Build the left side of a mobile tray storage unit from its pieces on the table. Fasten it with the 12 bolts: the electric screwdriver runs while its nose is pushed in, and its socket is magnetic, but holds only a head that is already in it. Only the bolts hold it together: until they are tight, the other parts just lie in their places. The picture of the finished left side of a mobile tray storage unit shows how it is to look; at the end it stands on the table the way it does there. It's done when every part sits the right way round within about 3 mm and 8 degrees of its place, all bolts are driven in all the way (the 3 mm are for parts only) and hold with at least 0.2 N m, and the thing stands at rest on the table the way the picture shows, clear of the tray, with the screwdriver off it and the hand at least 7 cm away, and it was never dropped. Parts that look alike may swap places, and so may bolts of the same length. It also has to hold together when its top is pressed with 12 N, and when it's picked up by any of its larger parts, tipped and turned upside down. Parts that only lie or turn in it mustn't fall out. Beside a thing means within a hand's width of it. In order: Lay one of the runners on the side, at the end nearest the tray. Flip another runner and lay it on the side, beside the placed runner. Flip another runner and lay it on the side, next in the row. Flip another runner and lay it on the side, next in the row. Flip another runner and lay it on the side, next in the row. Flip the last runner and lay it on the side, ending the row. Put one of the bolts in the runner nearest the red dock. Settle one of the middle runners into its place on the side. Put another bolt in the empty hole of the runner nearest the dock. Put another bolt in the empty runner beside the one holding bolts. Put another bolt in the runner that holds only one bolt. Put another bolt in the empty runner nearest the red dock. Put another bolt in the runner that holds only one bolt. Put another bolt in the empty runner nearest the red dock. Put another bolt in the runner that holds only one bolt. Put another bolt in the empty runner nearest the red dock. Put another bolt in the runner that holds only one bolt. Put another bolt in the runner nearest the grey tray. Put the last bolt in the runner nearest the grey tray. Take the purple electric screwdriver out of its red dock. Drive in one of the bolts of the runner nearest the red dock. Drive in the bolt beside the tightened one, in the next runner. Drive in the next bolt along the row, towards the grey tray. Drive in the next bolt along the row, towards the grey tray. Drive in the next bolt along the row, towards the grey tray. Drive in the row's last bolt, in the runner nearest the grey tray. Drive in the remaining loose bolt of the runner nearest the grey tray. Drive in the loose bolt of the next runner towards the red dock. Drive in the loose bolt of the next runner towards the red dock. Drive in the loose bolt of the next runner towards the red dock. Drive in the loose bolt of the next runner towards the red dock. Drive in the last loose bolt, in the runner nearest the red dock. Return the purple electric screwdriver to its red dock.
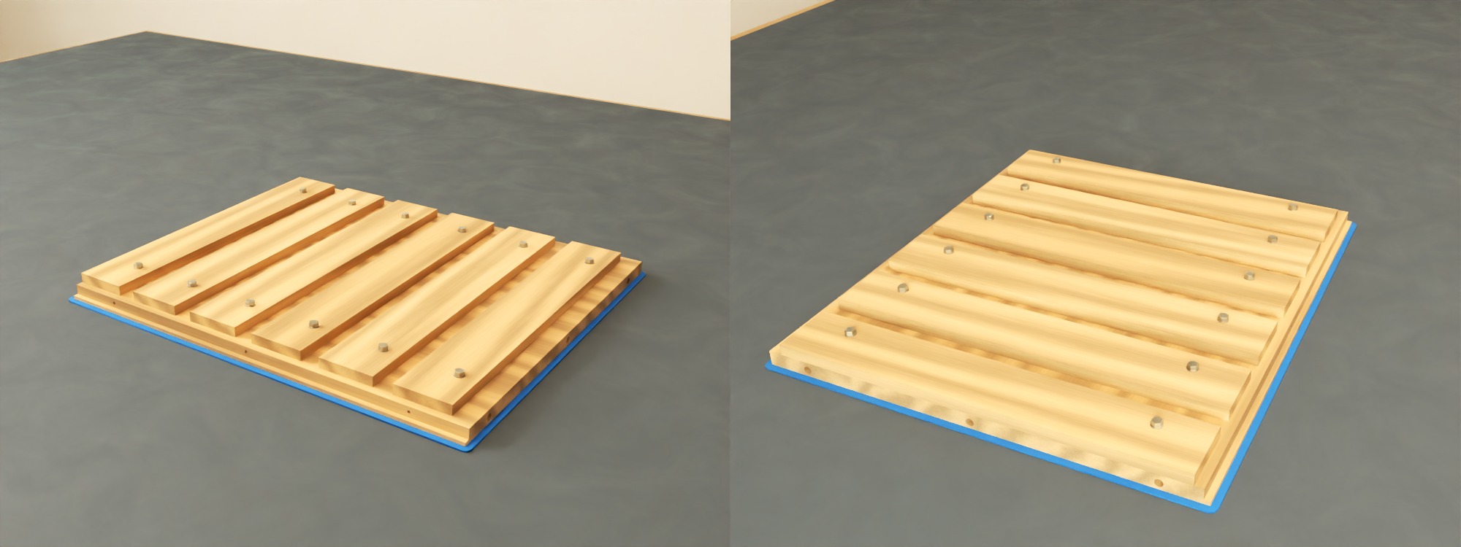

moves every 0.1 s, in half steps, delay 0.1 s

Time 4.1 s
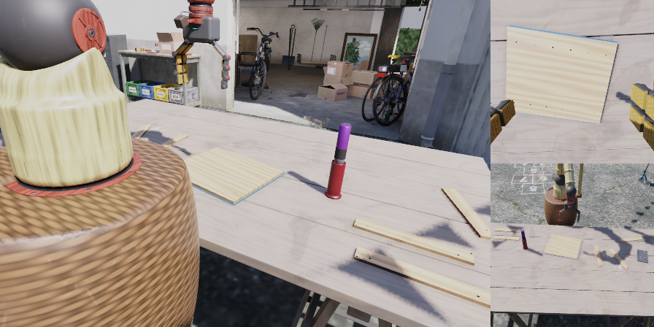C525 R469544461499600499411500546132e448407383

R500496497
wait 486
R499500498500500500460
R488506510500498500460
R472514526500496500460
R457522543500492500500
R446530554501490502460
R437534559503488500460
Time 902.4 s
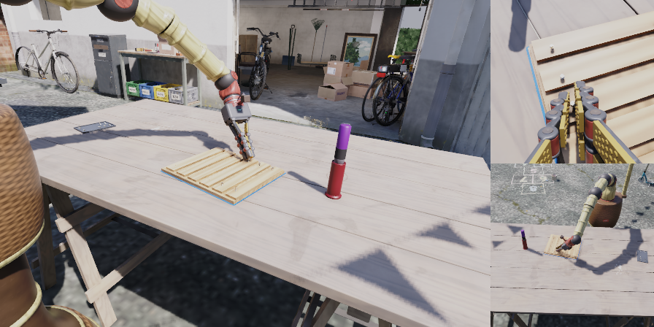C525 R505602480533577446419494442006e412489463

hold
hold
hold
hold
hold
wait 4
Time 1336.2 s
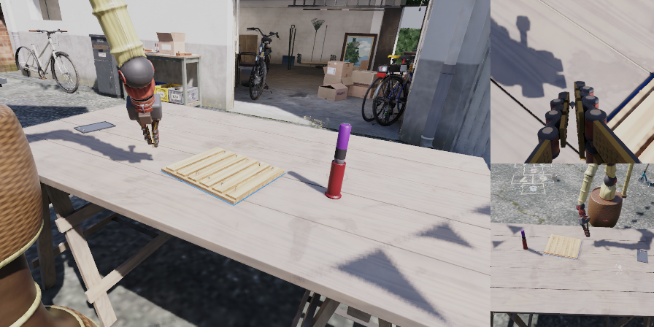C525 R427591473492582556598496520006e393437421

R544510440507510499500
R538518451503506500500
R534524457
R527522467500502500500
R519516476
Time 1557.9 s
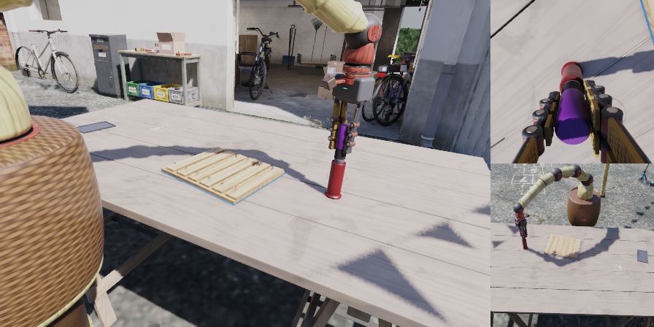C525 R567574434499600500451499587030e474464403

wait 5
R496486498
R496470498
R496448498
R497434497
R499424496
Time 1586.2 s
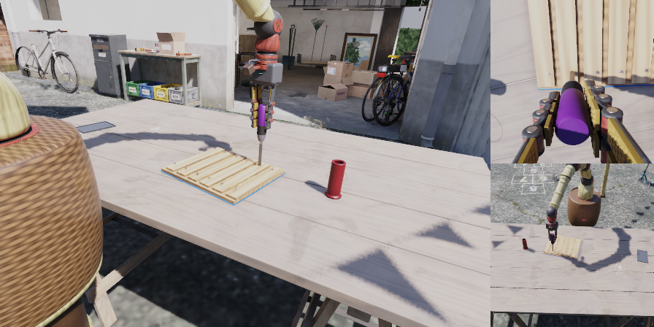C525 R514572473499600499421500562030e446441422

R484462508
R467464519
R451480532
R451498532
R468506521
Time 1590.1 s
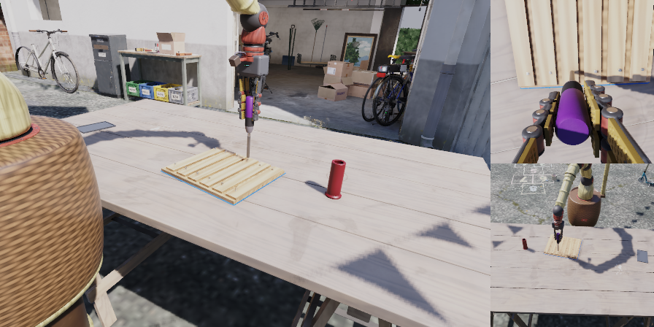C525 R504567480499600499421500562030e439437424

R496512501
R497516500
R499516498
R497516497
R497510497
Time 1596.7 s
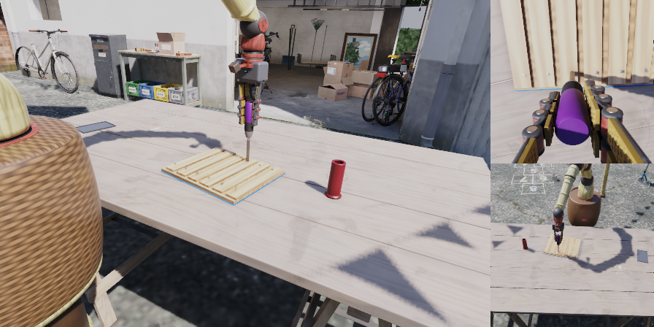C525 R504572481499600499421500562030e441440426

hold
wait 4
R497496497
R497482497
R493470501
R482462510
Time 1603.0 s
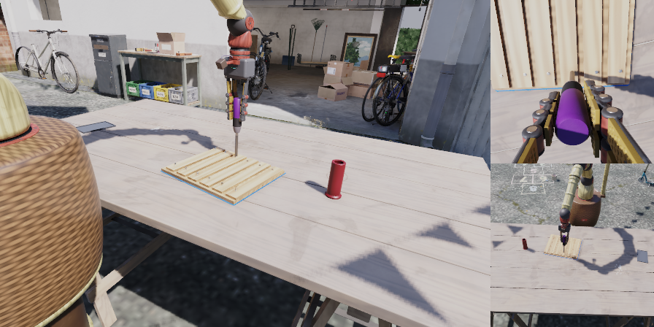C525 R494571489499600499421500562030e435438429

R497506497
hold
hold
hold
hold
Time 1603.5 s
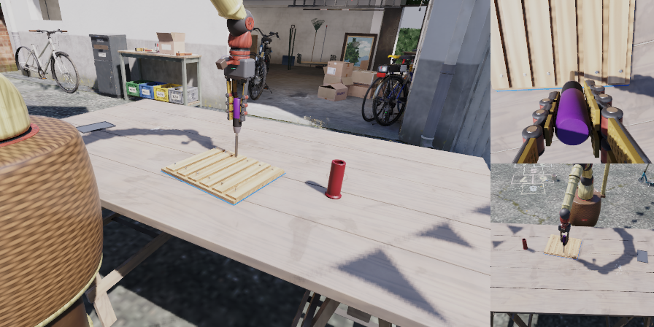C525 R494571489499600499421500562030e435438429

R497506497
hold
hold
hold
hold
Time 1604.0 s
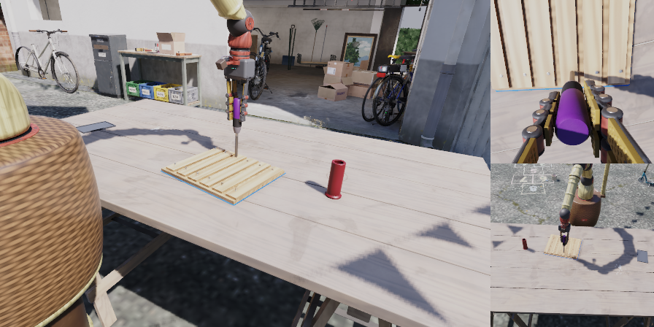C525 R494571489499600499421500562030e435439429

hold
R497506497
hold
hold
hold
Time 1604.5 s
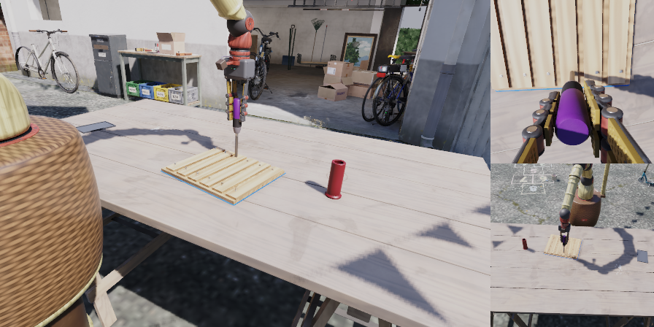C525 R494571489499600499421500562030e435439429

hold
R497506497
hold
hold
hold
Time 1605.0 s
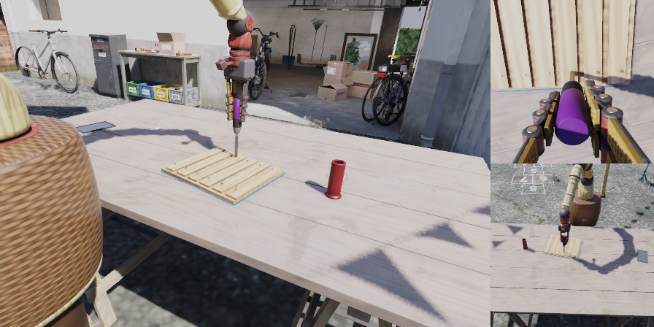C525 R494571489499600499421500562030e435439430

hold
R497506497
hold
hold
hold
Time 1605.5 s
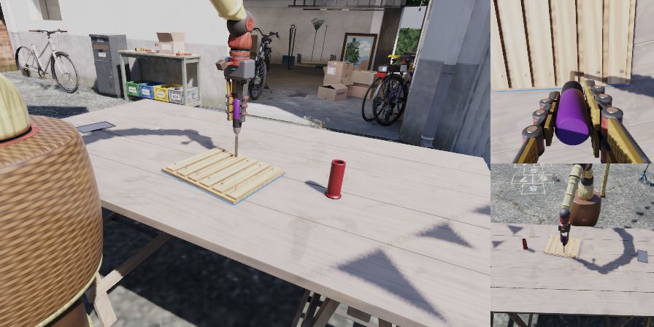C525 R494571489499600499421500562030e436439430

hold
hold
R497506497
hold
hold
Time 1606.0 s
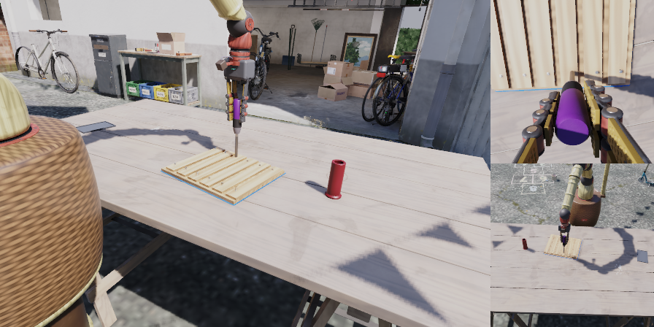C525 R494571489499600499421500562030e436439430

hold
R497506497
hold
hold
hold
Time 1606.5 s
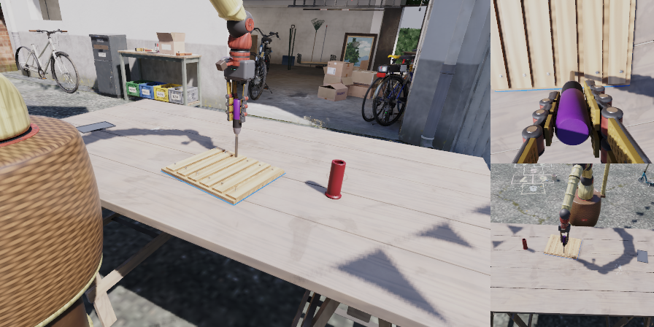C525 R494572489499600499421499562030e436439430

R497508497
R499506498
hold
hold
R497506497
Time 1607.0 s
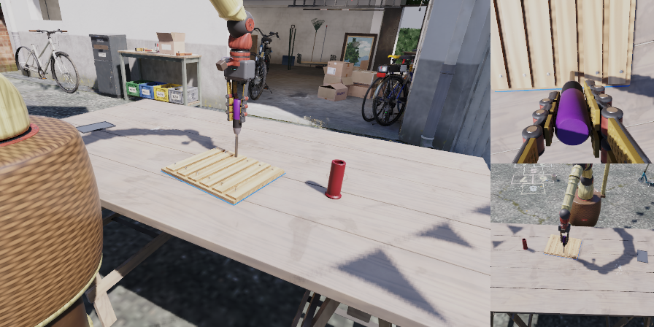C525 R494572489498600499421499562030e436439430

hold
hold
hold
hold
hold
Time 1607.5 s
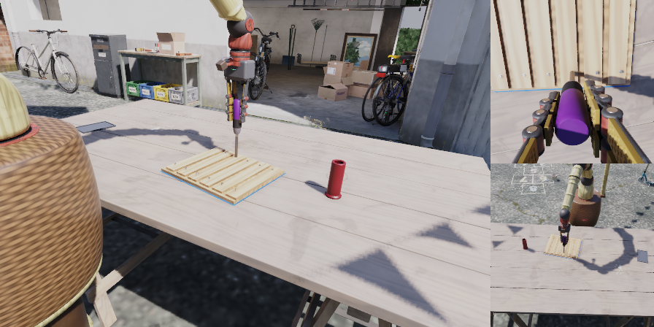C525 R494572489498600499421499562030e436439430

hold
hold
hold
hold
hold
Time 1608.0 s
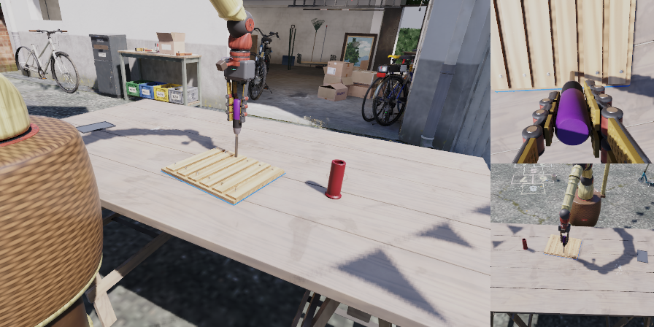C525 R494572489498600499421499562030e436439430

hold
hold
hold
R497494497
R497480497
R491470502
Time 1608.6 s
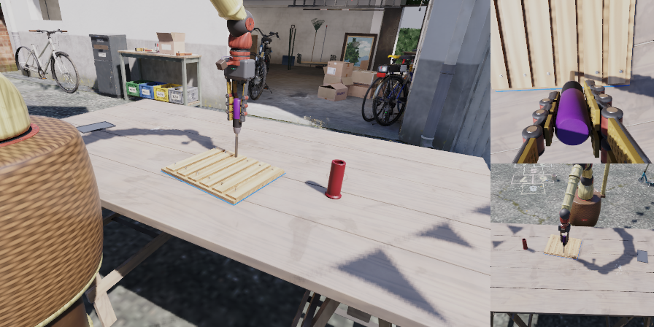C525 R494571489499600499421500562030e435439430

R483458511
R463464525
R447484533
R451502532
R468506521
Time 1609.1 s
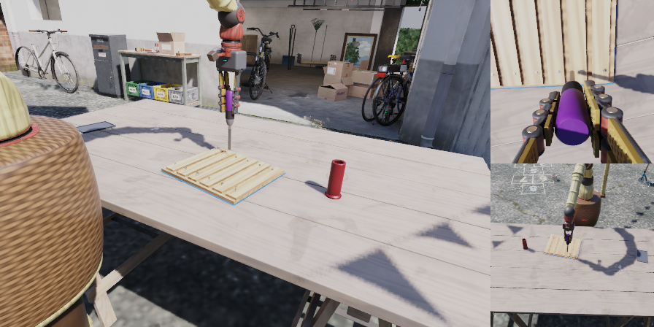C525 R486566495499600499421500562030e430435430

R484506508
hold
hold
hold
hold
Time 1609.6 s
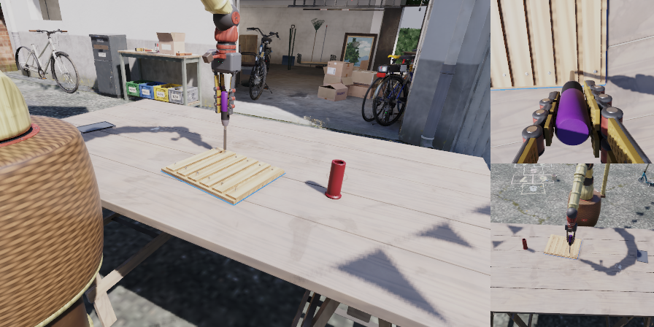C525 R483567497499600499421500562030e429435432

hold
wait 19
R499498498
R500504500
R500510500
R499514498
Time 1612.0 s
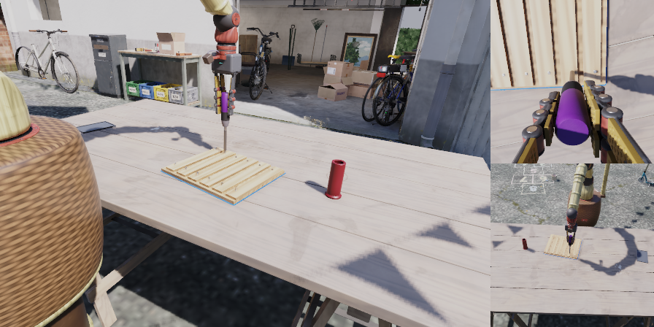C525 R483568497499600499421500562030e429436432

R497514497
R497516497
hold
R497506497
hold
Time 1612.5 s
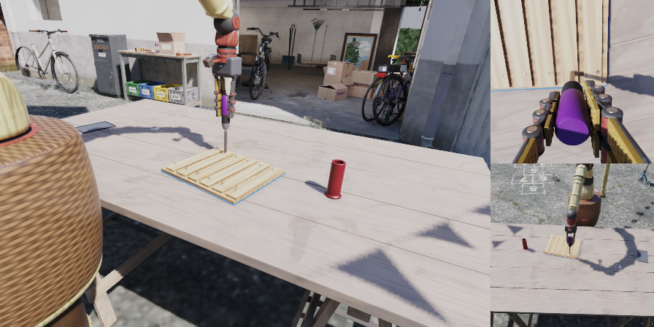C525 R484570497499600499421500562030e430438433

R497506497
hold
hold
hold
hold
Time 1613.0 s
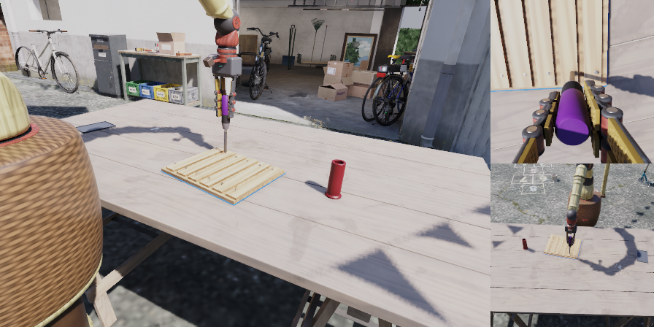C525 R484570497499600499421500562030e430438433

hold
hold
hold
hold
hold
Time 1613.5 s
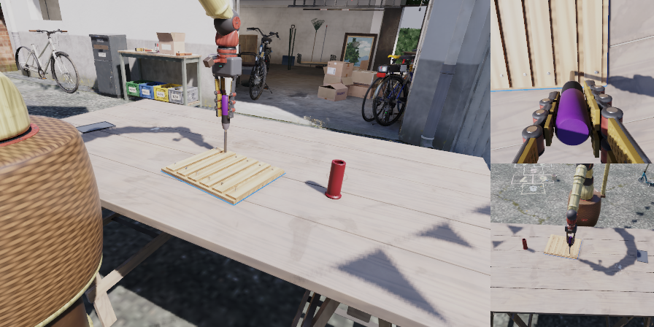C525 R484570497499600499421500562030e430438433

R497506497
hold
hold
hold
hold
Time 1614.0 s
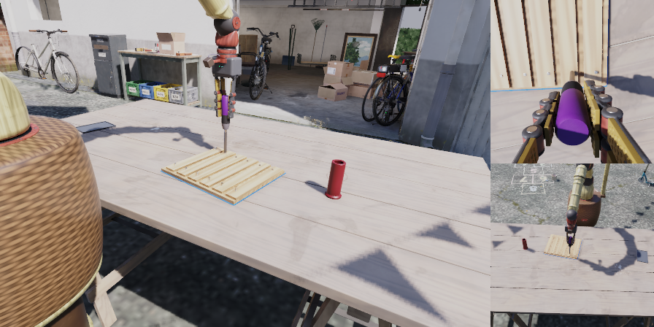C525 R484571497499600499421500562030e430438433

hold
hold
hold
hold
R497506497
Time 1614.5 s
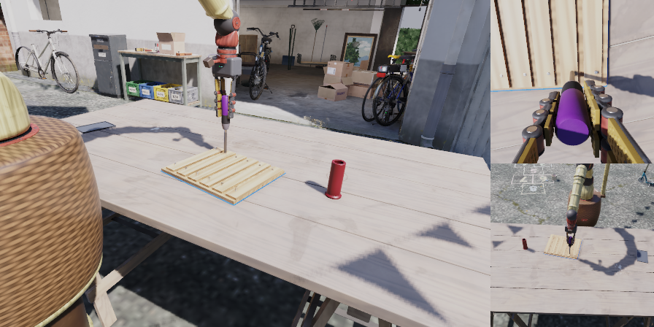C525 R484571497499600499421500562030e430438433

hold
hold
hold
hold
hold
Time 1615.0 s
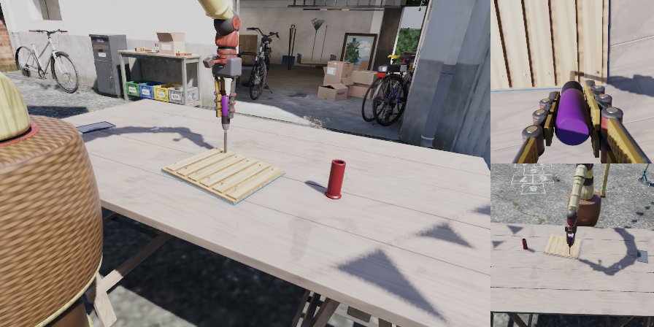C525 R484571497499600499421500562030e430438434

hold
R497506497
hold
hold
hold
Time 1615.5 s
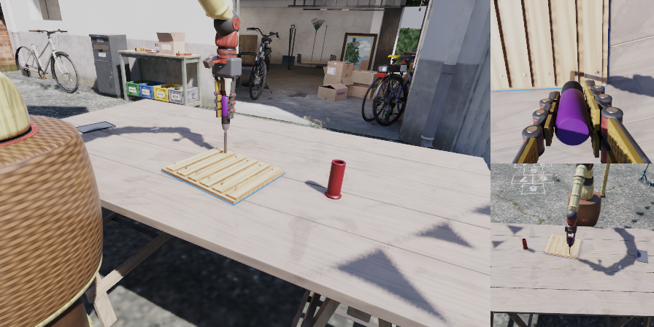C525 R484571497499600499421500562030e430438434

hold
hold
R497506497
hold
hold
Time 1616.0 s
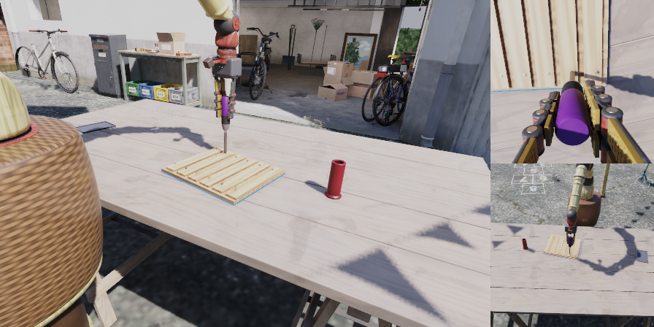C525 R484571497499600499421500562030e430438434

hold
hold
hold
hold
R497506497
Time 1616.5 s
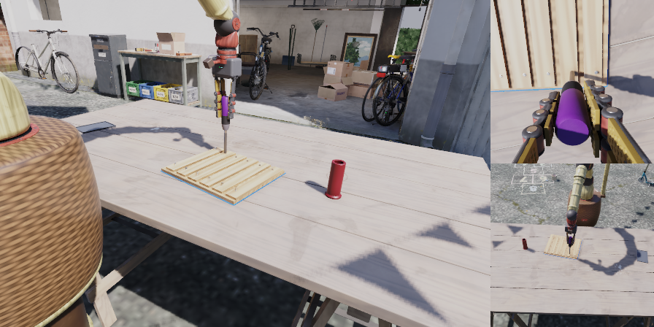C525 R484571497499600499421500562030e430438434

hold
hold
hold
hold
R497506497
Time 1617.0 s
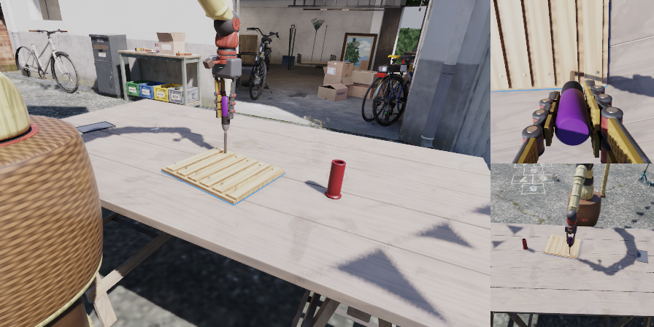C525 R484571497499600499421500562030e430438434

hold
hold
hold
hold
R497506497
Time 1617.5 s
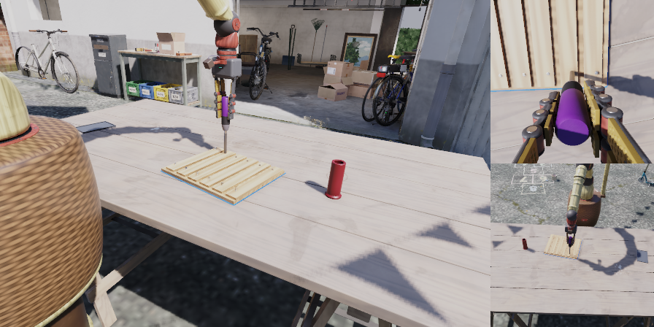C525 R484572497499600499421500561030e430438434

hold
hold
hold
hold
hold
